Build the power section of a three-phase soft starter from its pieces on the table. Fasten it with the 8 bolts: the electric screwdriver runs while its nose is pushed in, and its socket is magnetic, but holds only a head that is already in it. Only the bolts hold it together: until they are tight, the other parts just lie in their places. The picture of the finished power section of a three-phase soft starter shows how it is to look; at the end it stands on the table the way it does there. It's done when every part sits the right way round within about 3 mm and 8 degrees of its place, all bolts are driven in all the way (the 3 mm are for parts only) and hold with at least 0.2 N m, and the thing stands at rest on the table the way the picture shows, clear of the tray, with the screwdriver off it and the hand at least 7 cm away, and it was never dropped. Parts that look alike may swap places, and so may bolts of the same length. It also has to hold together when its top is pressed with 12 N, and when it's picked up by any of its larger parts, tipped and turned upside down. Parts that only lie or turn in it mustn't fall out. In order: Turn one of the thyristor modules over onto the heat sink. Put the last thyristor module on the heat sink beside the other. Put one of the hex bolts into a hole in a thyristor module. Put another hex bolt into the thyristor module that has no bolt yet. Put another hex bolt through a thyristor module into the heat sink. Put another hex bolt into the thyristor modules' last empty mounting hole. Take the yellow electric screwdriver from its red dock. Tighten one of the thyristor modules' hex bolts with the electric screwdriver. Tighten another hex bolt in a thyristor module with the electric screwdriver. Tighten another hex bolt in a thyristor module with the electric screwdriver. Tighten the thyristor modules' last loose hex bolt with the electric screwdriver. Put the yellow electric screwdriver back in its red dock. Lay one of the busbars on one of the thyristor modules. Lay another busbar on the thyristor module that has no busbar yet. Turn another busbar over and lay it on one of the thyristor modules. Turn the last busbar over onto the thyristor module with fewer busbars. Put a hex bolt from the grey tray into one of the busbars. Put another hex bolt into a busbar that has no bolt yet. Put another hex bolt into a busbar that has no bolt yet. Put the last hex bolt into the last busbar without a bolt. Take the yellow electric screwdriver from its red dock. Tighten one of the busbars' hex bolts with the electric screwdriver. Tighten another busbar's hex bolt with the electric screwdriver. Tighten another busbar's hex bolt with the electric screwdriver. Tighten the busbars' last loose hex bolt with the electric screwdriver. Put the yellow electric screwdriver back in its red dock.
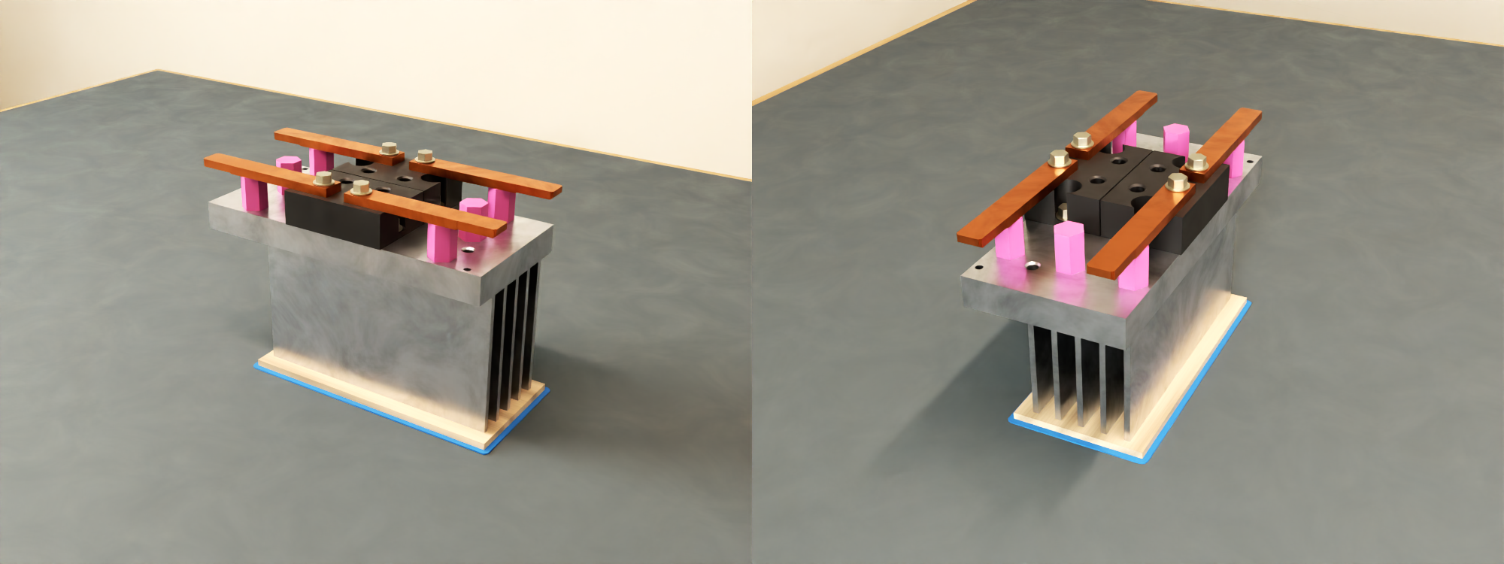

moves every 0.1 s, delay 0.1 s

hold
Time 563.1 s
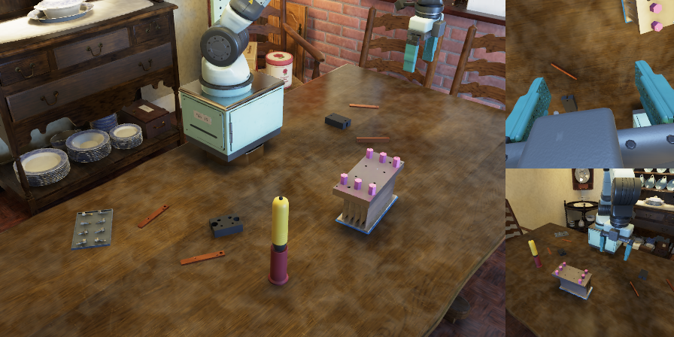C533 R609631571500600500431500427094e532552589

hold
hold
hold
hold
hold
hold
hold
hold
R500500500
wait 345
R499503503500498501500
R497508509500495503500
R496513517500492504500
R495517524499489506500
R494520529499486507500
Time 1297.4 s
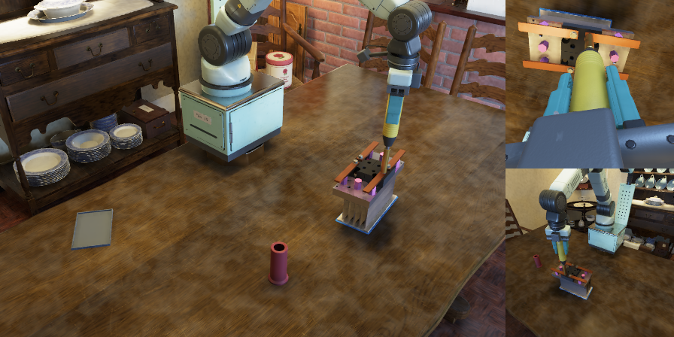C533 R581643518499600500472500404035e523554566

hold
R500498500
R500490500
R500482500
R500473500
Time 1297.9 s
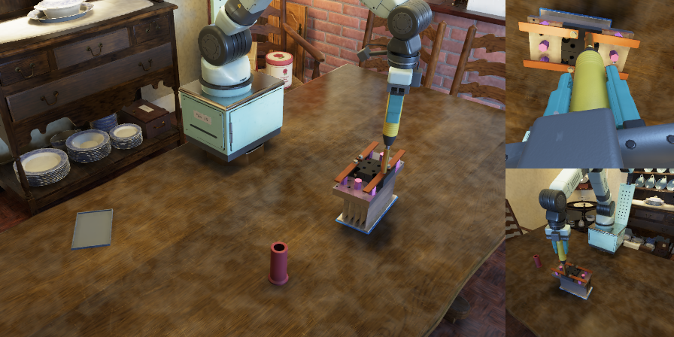C533 R581641518499600500472500404035e522553566

R494475495
R484482488
R473493479
R466502472
R463509469
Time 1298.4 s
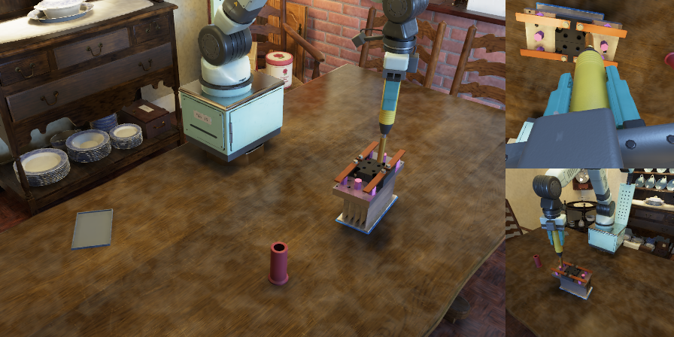C533 R575632513500600500472500404035e517551566

R461512469
R461512469
R462511471
R461511469
R461511469
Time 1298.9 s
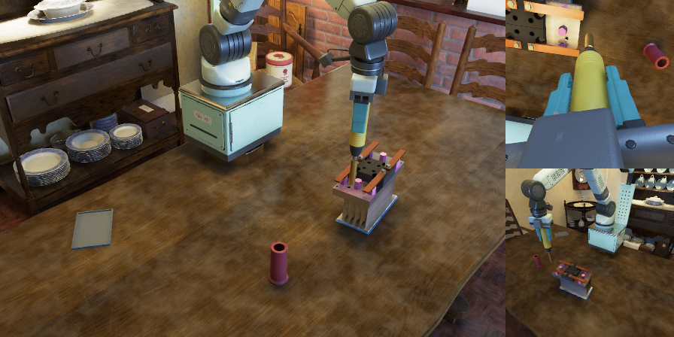C533 R555638497500600500472500404035e510551559

R461511468
R462510469
R460509469
R460509470
R460509470
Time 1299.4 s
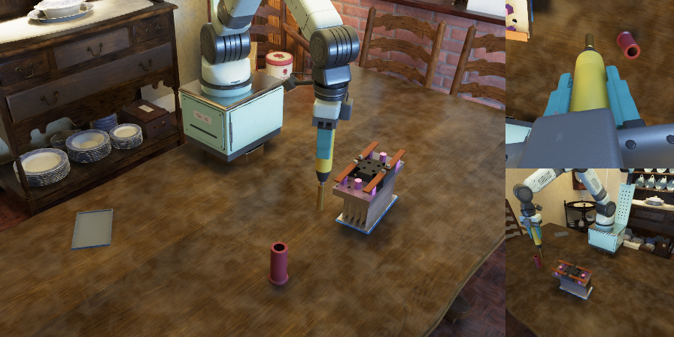C533 R534644480500600501472500404035e504555549

R460511471
R462514473
R469519478
R479528485
R491536494
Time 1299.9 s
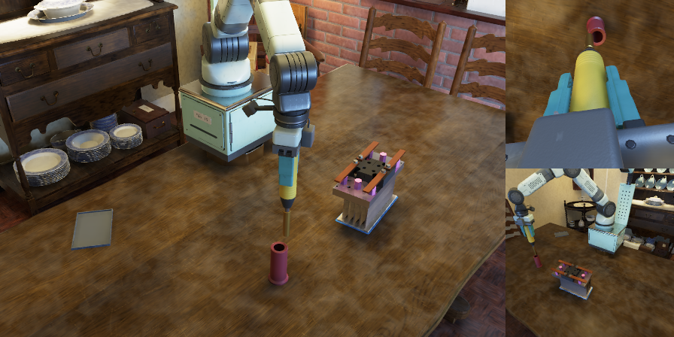C533 R515652466500600500472500404035e496562539

R499541500
R501542501
R501535501
R500526501
R500517500
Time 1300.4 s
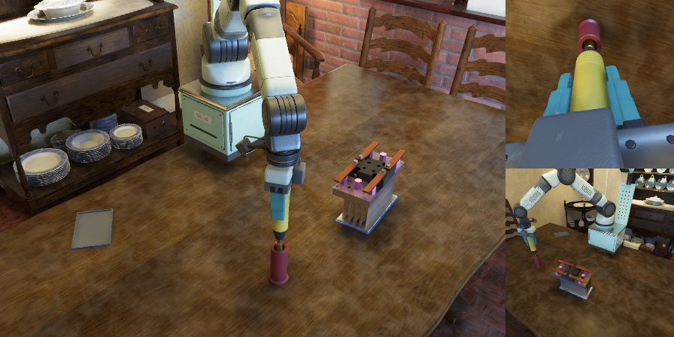C533 R512672465500600500472500404035e497570532

hold
R500500500
hold
hold
hold
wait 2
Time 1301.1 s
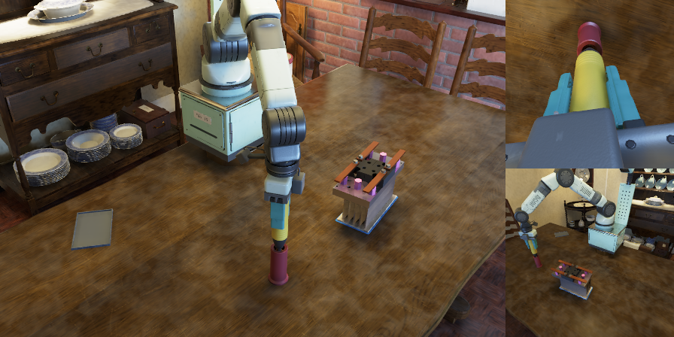C533 R512677465500600500472500404035e497572531

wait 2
R500500500
R500502500
R500503500
R500504500
R500504499
R500503499
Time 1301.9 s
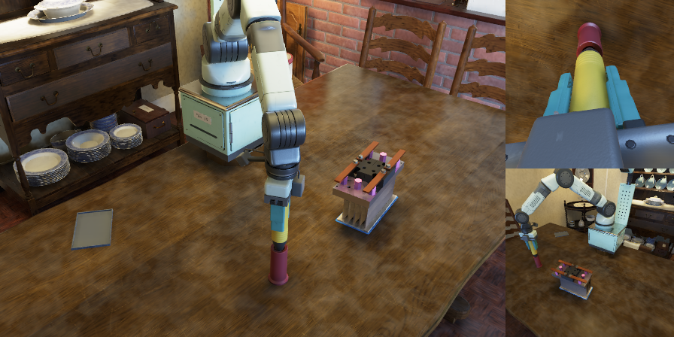C533 R512679465500600500472500404035e497573530

R500502499
R500502500
R500502500
R500502500
R500499500
hold
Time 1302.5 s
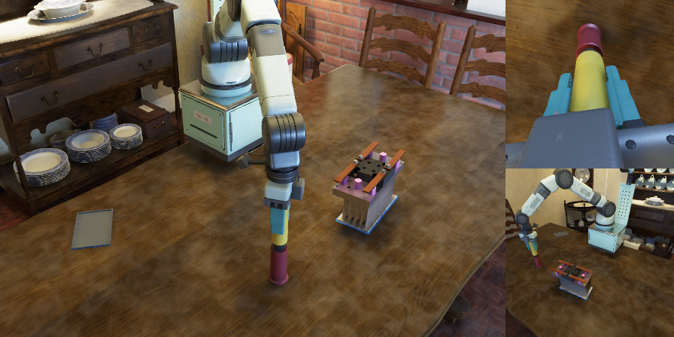C533 R512680464500600501472500404035e497574529

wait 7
R500500500500500500522
hold
hold
R500500500
hold
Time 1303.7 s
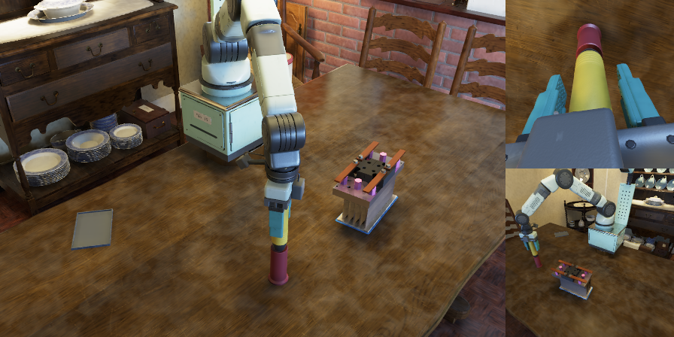C533 R512680464500600500472500404057e497574529

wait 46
R500496500
R500489500
R500479500
R500468500
R500460500
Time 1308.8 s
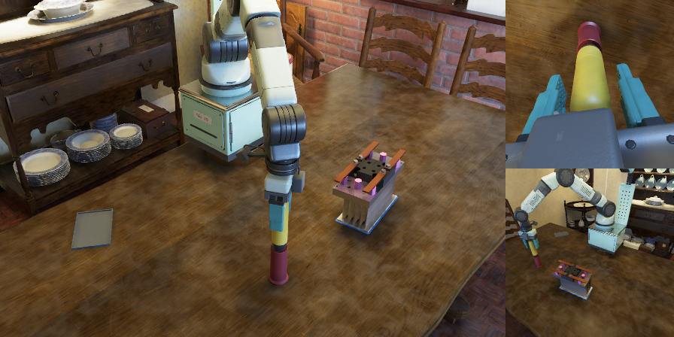C533 R512674465500600500472500404057e497572531

R500458500
R500462500
R500470501
R501481501
R501491500
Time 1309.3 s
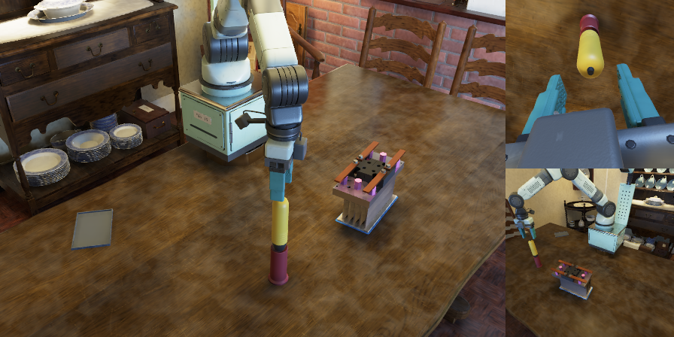C533 R512655465500600500471500404057e495564537

R500498500
hold
hold
hold
hold
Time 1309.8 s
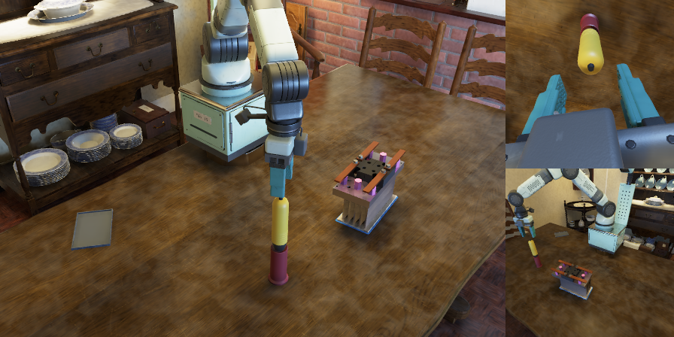C533 R513654465500600500472500404057e495563538

hold
hold
hold
hold
hold
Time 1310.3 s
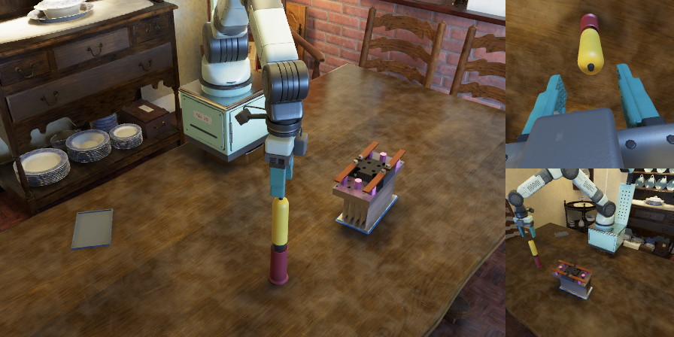C533 R513654465500600500472500404057e495563538

done
